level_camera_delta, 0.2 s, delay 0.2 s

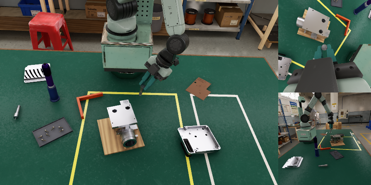R 57 657 723, -48 87 -8, -68 -31 67, 19. Camera 869, 3 70 72, 100 -5 0

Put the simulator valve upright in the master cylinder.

R461493474483556499492
